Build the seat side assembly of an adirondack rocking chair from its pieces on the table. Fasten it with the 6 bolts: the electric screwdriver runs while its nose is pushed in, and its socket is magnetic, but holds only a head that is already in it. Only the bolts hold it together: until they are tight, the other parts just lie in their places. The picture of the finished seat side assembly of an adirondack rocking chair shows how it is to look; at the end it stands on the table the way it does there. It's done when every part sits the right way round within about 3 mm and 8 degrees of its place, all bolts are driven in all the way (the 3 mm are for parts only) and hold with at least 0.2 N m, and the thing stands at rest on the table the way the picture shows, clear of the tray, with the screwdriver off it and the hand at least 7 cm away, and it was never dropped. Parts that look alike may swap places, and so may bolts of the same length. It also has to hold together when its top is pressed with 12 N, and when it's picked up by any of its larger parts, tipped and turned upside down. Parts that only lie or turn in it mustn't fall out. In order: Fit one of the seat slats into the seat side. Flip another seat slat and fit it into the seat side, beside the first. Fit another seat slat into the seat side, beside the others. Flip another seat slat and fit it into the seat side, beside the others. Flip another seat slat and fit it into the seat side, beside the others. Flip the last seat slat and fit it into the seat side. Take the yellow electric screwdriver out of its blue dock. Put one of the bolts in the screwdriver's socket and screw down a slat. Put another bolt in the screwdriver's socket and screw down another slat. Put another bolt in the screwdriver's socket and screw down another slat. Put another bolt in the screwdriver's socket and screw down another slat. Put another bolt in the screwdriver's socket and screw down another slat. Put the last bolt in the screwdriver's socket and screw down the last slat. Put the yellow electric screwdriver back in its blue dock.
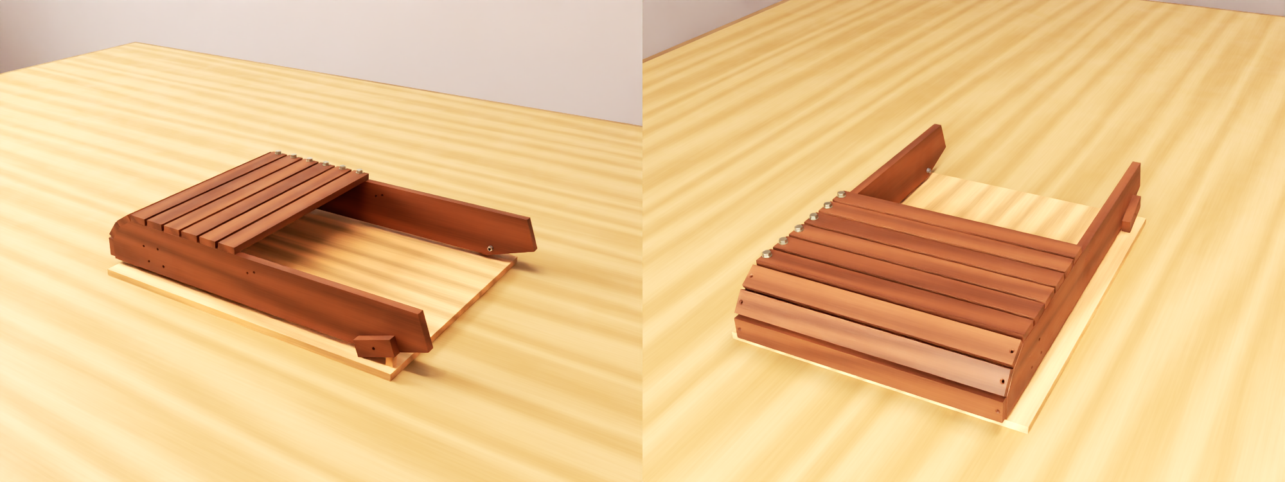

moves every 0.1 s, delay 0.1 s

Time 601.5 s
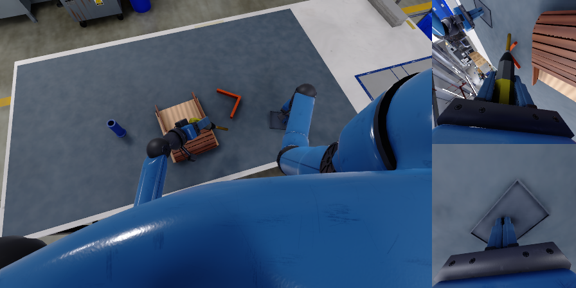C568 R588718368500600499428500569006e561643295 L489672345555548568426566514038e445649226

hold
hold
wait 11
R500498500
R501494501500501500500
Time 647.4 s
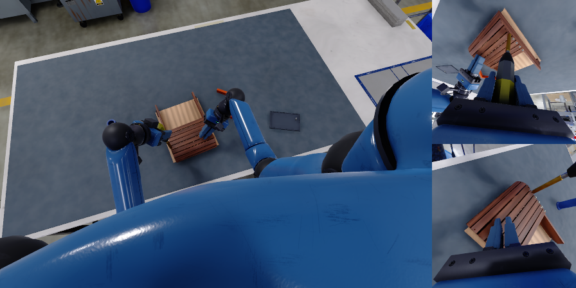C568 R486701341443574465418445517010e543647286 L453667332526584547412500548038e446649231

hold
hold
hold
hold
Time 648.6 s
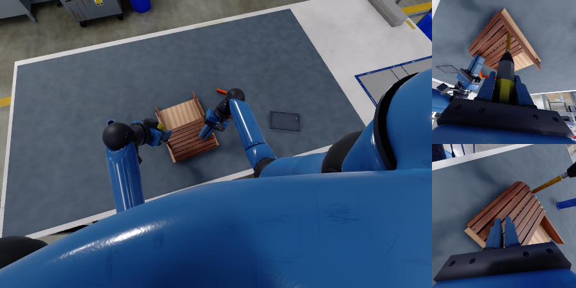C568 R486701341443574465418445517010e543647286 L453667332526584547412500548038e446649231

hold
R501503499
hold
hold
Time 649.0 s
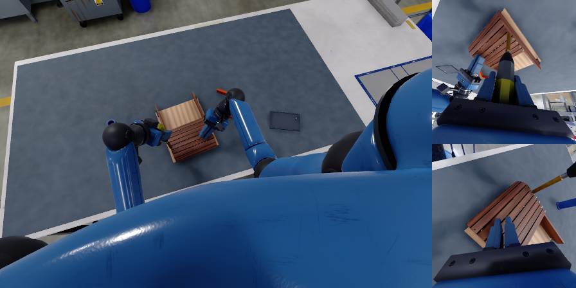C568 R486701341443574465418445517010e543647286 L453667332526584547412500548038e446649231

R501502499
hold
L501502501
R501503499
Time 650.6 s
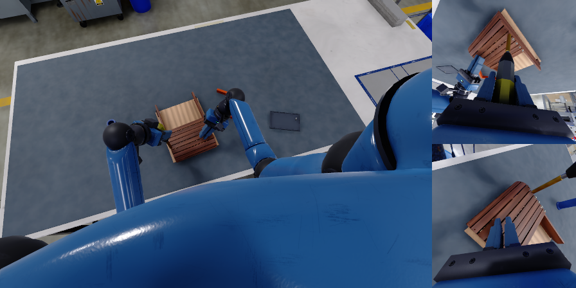C568 R486701341443574465418445517010e543647286 L453667332526584547412500548038e446649232

hold
hold
R500502499
hold
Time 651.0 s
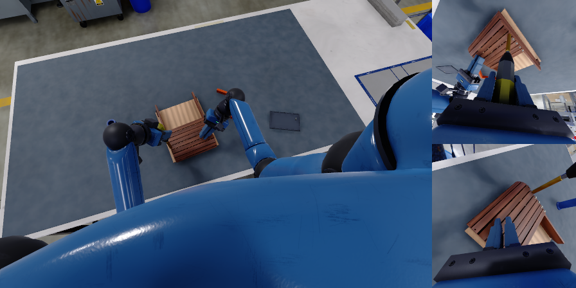C569 R484704337443574465418445518010e541649282 L452670328526584547412500548038e444652228

R500503499 L500503500
hold
hold
R500502499
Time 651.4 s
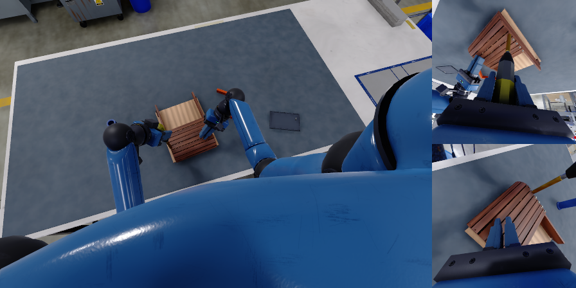C569 R484704337443575465418446518010e541649282 L452670328526584547412500548038e444652227

hold
hold
hold
hold
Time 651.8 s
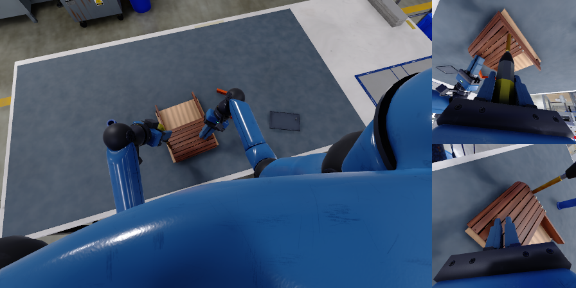C568 R486701341443575465418446518010e543647286 L453668332526584547412500548038e446649231

L500503501
hold
hold
R500503500 L500502500
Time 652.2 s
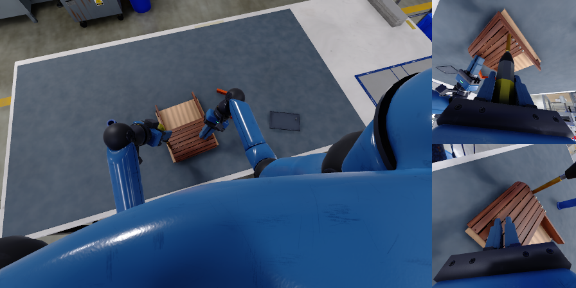C569 R484704337443575465418446518010e541649281 L452671328526584547412500548038e444652227

hold
R500502499
hold
L500503501
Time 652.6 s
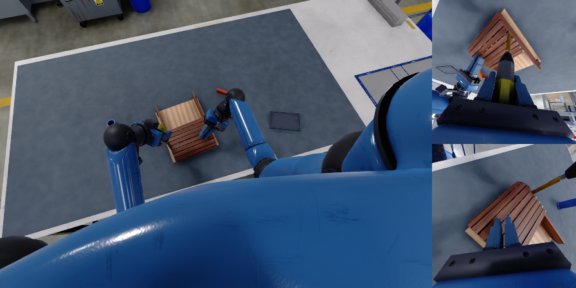C569 R484704337443575465418446518010e541649282 L452671328526584547412500548038e444652227

hold
hold
hold
hold
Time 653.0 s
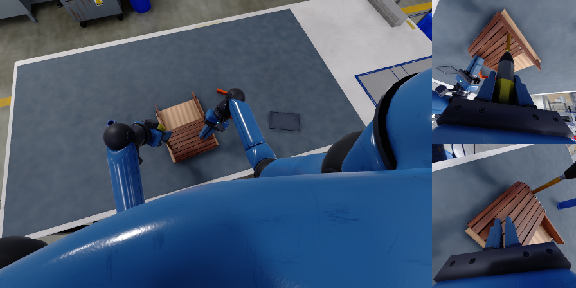C569 R484704337443575465418446518010e541649281 L452671328526584547412500548038e444652227

L500502500
hold
L500503500
hold
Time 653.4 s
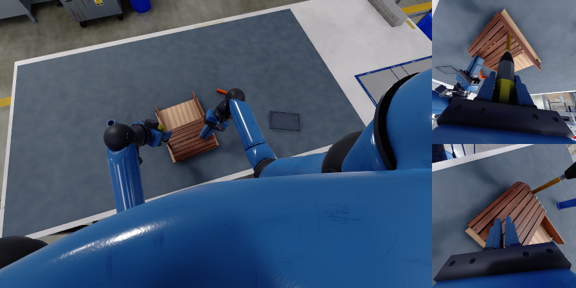C569 R485704337443575465418446518010e541649281 L452671328526584547412500548038e444652227

R499503500
L500502501
R499502500
R499502499
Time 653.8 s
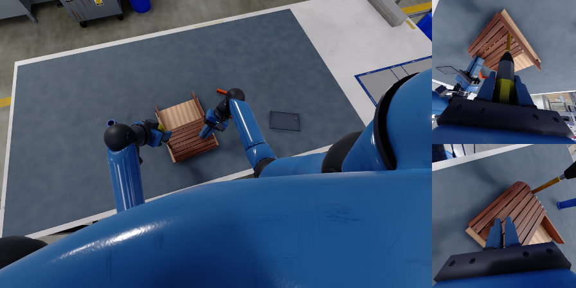C569 R484704337443575465418446518010e541649282 L452671328526584547412500548038e444652227

hold
hold
hold
hold
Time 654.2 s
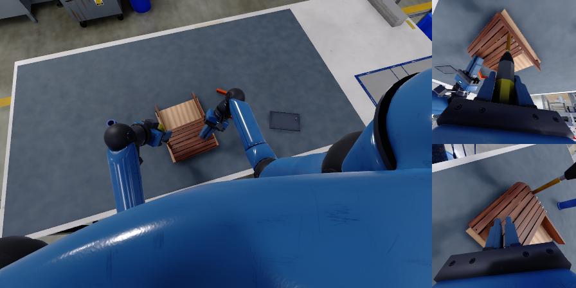C569 R485704337443575465418446518011e541649282 L452671328525584547412500547038e444652227

L500503501500501500500
hold
hold
hold
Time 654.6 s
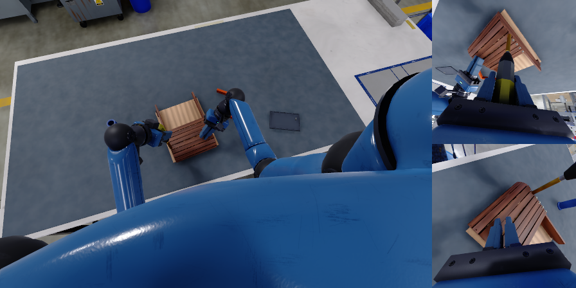C569 R485704337443575465418446518011e541649282 L452671328526584547412500548038e444652227

hold
hold
hold
hold
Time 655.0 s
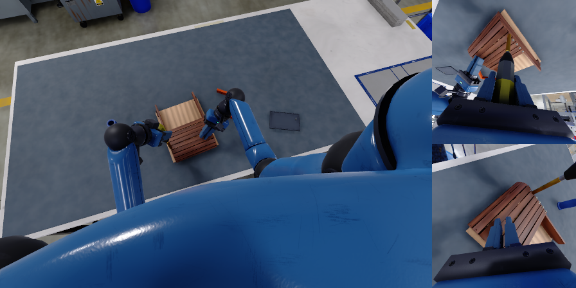C569 R485704337443575465418446518011e541649282 L452671328526584547412500548038e444652227

hold
hold
L500501500
L500500500
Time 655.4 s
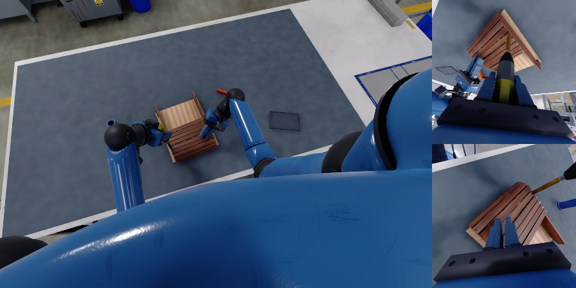C569 R485704337443575465418446518011e541649282 L452671328526584547412500548038e444652227

L500499501
L500496501
L500493501
L499487500
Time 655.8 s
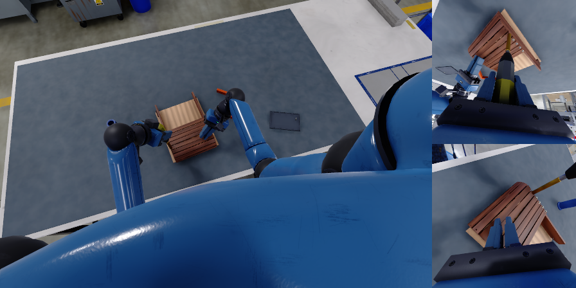C568 R486701341444575464418446518011e543647286 L453668332525585547412500548038e446649231

R499501500 L499485500
L500488500
L500491500
R499502500
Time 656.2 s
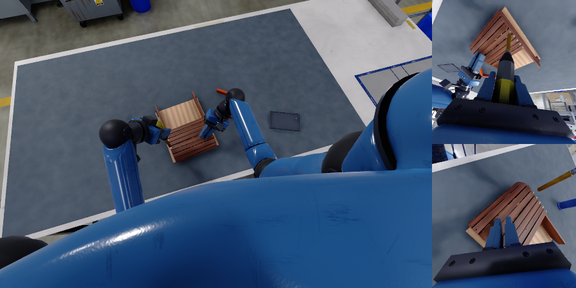C568 R486701341444575465418446518011e543647286 L453663332526584547412500548038e446649233

hold
L500499500
hold
hold
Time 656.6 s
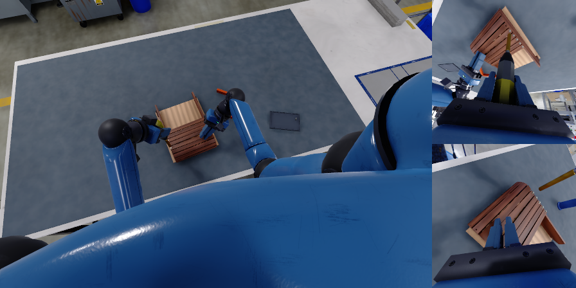C568 R486701341444575465418446518010e543647286 L453662332526584547412500548038e446649234

hold
hold
hold
hold
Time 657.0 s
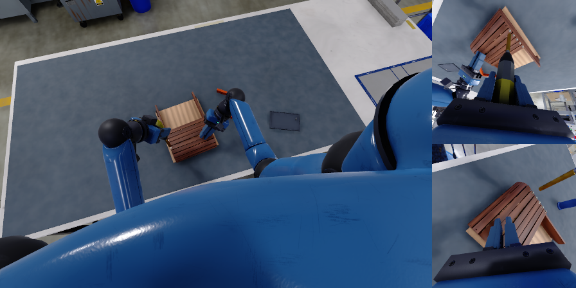C568 R486701341444575465418446518010e543647286 L453662332526584547412500548038e446649234

hold
hold
hold
hold
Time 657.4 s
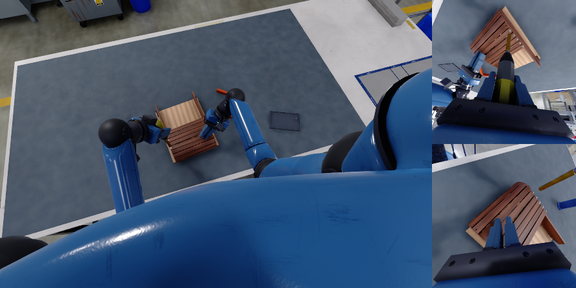C568 R486701341444575465418446518010e543647286 L453662332526584547412500548038e446649234

hold
hold
hold
hold
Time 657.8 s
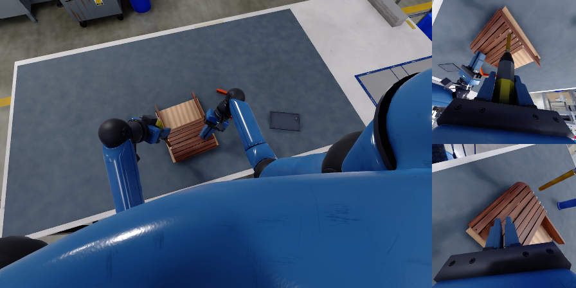C568 R486701341444575465418446518010e543647286 L453662332526584547412500548038e446649234

hold
hold
hold
hold
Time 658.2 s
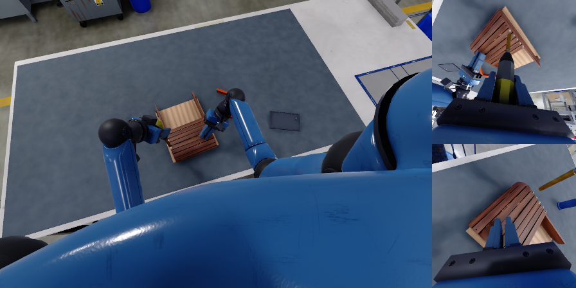C568 R486701341444575465418446518010e543647286 L453662332526584547412500548038e446649234

hold
hold
hold
hold
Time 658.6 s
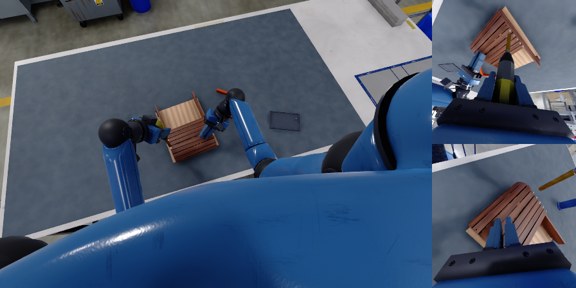C568 R486701341444575465418446518010e543647286 L453662332526584547412500548038e446649234

hold
hold
hold
hold
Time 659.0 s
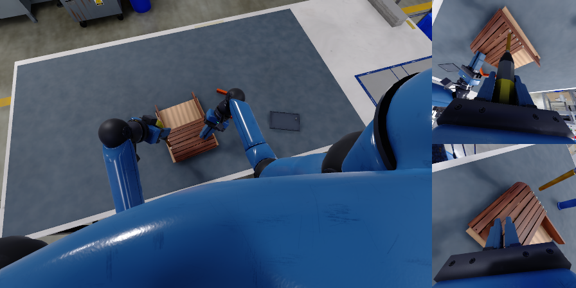C568 R486701341444575465418446518010e543647286 L453662332526584547412500548038e446649234

hold
hold
hold
hold
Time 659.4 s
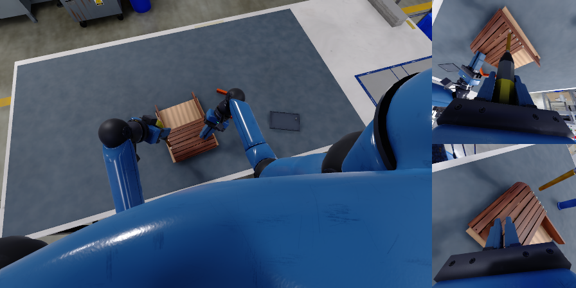C568 R486701341444575465418446518010e543647286 L453662332526584547412500548038e446649234

hold
hold
hold
hold
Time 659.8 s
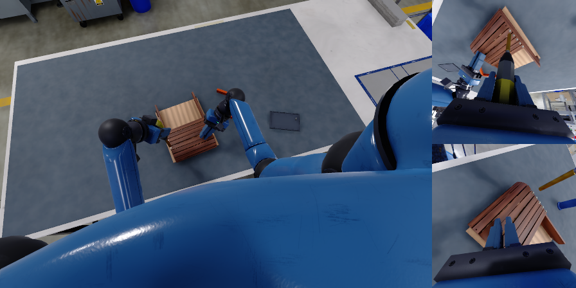C568 R486701341444575465418446518010e543647286 L453662332526584547412500548038e446649234

hold
hold
hold
hold
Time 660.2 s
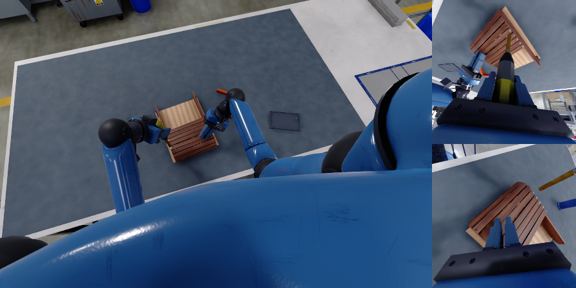C568 R486701341444575465418446518010e543647286 L453662332526584547412500548038e446649234

hold
hold
hold
hold
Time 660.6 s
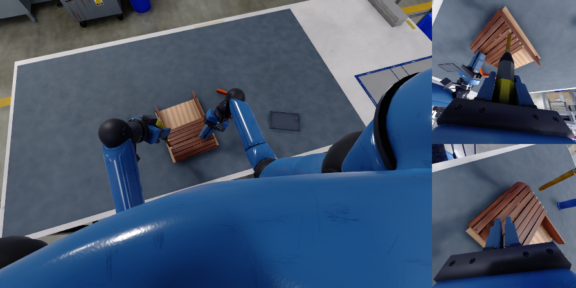C568 R486701341444575465418446518010e543647286 L453662332526584547412500548038e446649234

hold
hold
hold
hold
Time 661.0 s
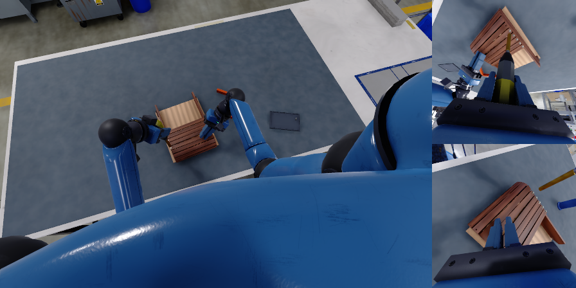C568 R486701341444575465418446518010e543647286 L453662332526584547412500548038e446649234

hold
hold
hold
hold
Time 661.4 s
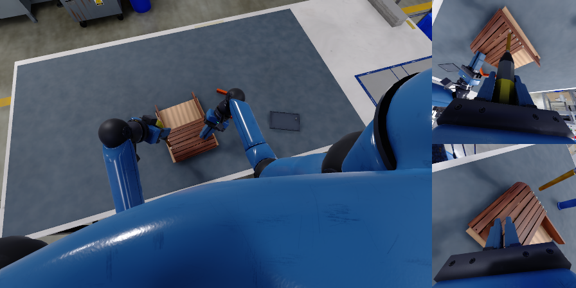C568 R486701341444575465418446518010e543647286 L453662332526584547412500548038e446649234

hold
hold
hold
hold
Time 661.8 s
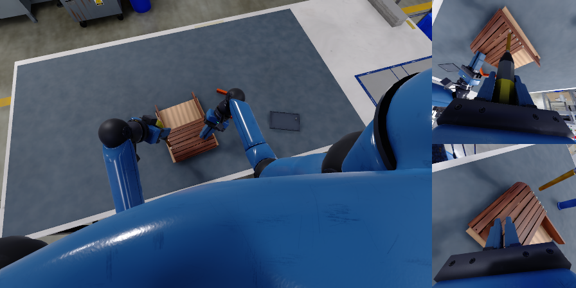C568 R486701341444575465418446518010e543647286 L453662332526584547412500548038e446649234

hold
hold
hold
hold
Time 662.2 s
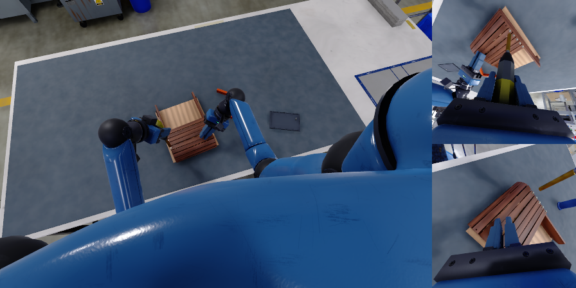C568 R486701341444575465418446518010e543647286 L453662332526584547412500548038e446649234

hold
hold
hold
hold
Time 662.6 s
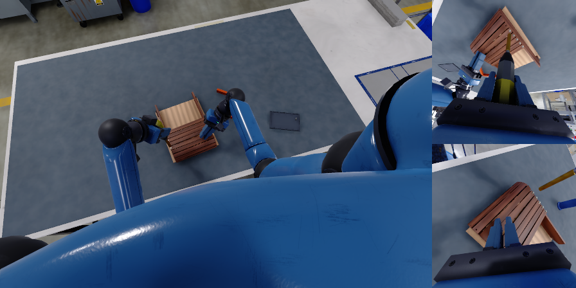C568 R486701341444575465418446518010e543647286 L453662332526584547412500548038e446649234

hold
hold
hold
hold
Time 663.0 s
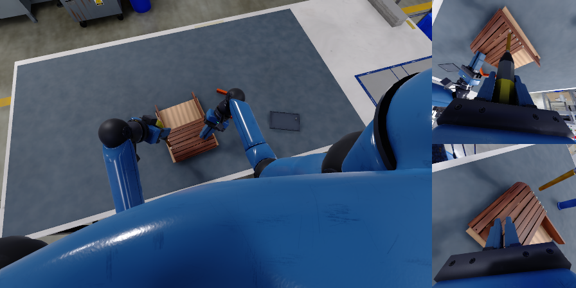C568 R486701341444575465418446518010e543647286 L453662332526584547412500548038e446649234

R499501500
R499500500 L500497501
R499497500 L501494501
R501493502 L506492502501499497500
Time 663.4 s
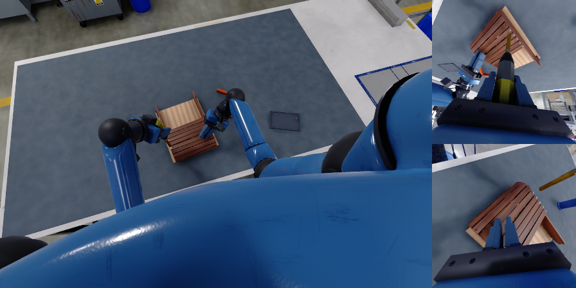C568 R486701341444575465418446518011e543647286 L453661332526584547412500548038e446649234

R504490504501502499500 L512492504502497493500
R512492510501504497500 L522496507503494488500
R520495516501506496500 L531500510504492483500
R527500524502509495500 L535505512504491479500
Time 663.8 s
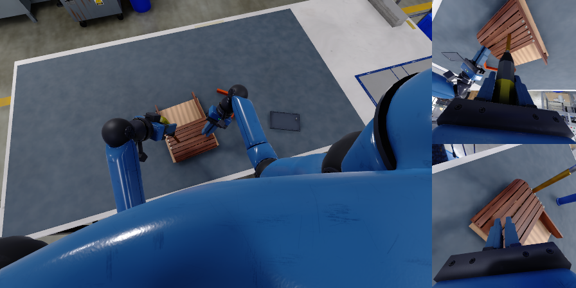C568 R490698344445577468417448521011e544647286 L461659335534579552410511542038e446649234

R534504529502511493500 L537509513503489476500
R538507530502511492500 L538513513502488475500
R541508530502510492500 L537516513500487475500
R542507528502510492500 L533517512499488477500
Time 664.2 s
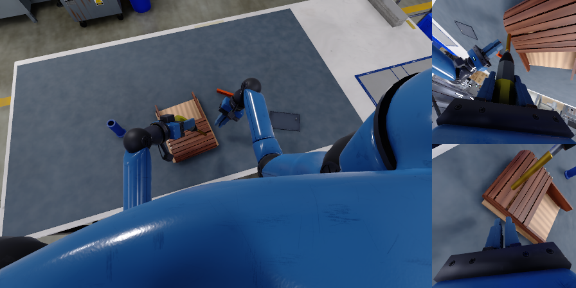C568 R505700357448583479416456533011e546646289 L477664341550561562414542528038e446649228

R543506526502510492500 L528516509498490480500
R543507524502510493500 L520513506498492485500
R543507522501510493500 L511508504499495491500
R544506519501509492500 L505504501500498495500
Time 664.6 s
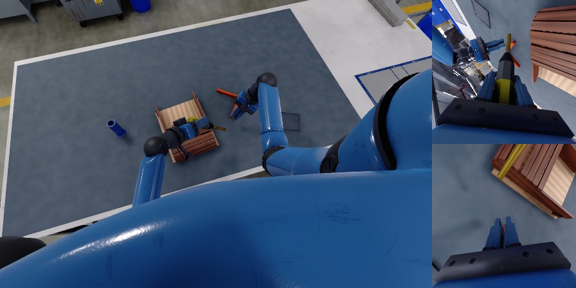C568 R524703368455589488418464545011e549644294 L488671345555549568425564515038e445649226

R545505517501509492500
R546506514501509493500 L500500499
R548506512501509493500
R549506508501509492500
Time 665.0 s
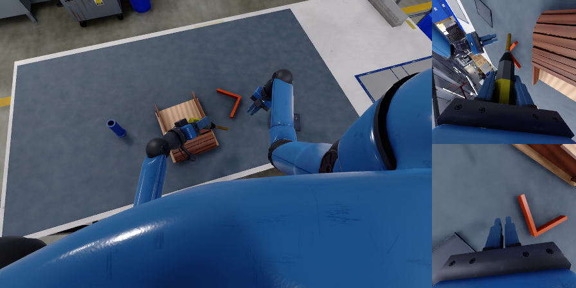C568 R545706375464593495422472556011e554642299 L489672345556547568426566514038e445649226

R550505507501509491500
R550505504500509491500
R549506502500509492500
R549506500500510491500
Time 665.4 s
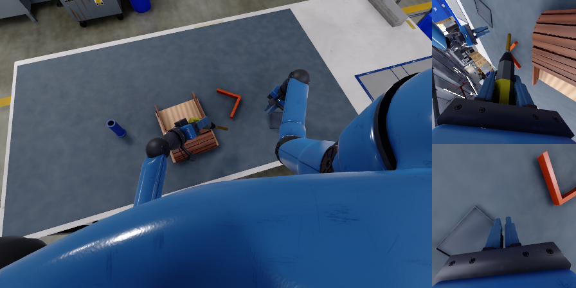C568 R567708378475597500427481566011e559641302 L489672345556547568426566514038e445649226

R549506497499510491500
R549507494499510491500
R549507493499510490500
R544507492498510491500
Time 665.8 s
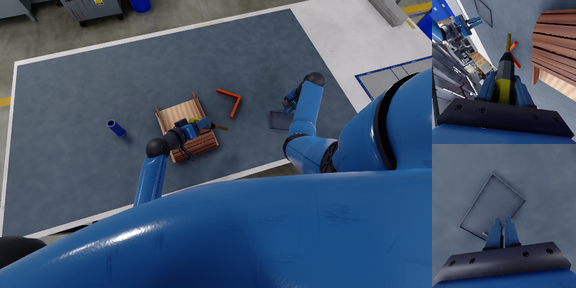C568 R589712377488599501437491577011e565639303 L489672345556547568426566514038e445649226

R538506492498509492500
R527504494499506493500
R517502496499503496500
R508501498500502498500
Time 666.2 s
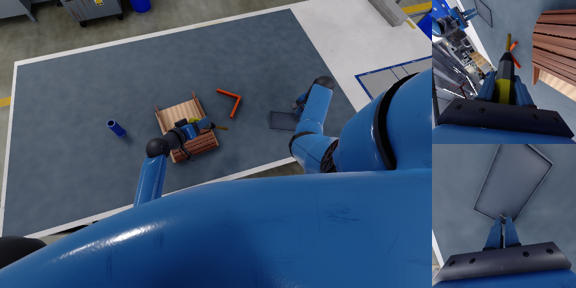C568 R604714374499600500445499584011e569638304 L489672345556547568426566514038e445649226

hold
hold
hold
hold
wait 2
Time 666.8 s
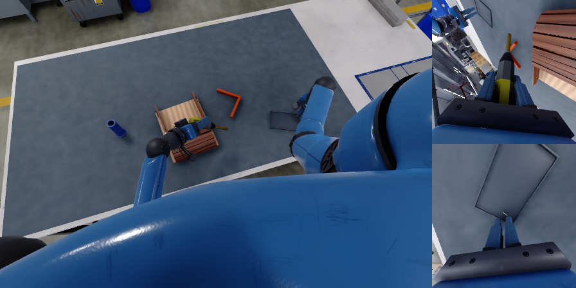C568 R605714374500600500446500584011e570638304 L489672345556547568426566514038e445649226

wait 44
R499500499
R496501497500499500500
R493502495500498500500
R491502494500498500500
R489502493499498500500
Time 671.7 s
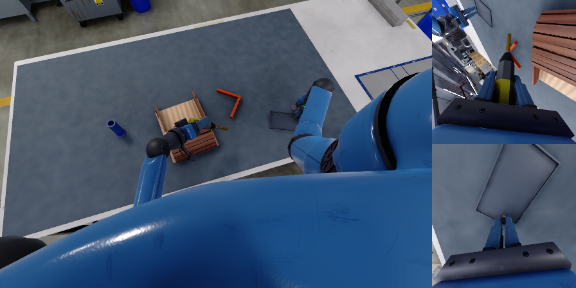C568 R603715372500600500445500583011e569639303 L489672345556547568426566514038e445649226

R489503493499498500500
R492504496
R495507497500499500500
R498506498
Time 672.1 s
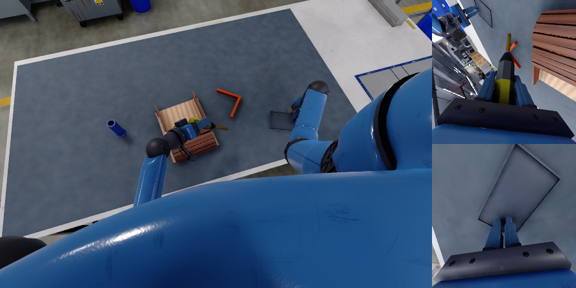C568 R599717370500600499443501582011e566641300 L489672345556547568426566514038e445649226

R500503499
R500501500
R500500500500500500489
hold
hold
